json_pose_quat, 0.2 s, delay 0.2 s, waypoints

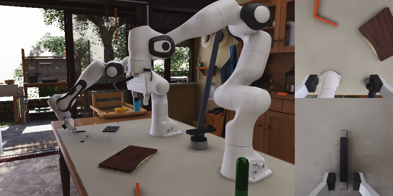R 586 -669 19, -50 10 -86, 18 98 0, 26. L 467 239 342, 0 0 -100, 0 -100 0, 80. Camera 863 1145 487, -42 -90 -14, -90 43 -1
{"right": {"position": [0.586, -0.669, 0.019], "rotation": [0.263, -0.089, -0.960, -0.026], "gripper": 0.026}, "left": {"position": [0.467, 0.239, 0.342], "rotation": [0.000, 1.000, 0.001, 0.000], "gripper": 0.080}}

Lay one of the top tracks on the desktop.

{"right": {"position": [0.586, -0.669, 0.021], "rotation": [0.262, -0.084, -0.961, -0.024], "gripper": 0.000}, "left": {"position": [0.466, 0.238, 0.342], "gripper": 0.040}}
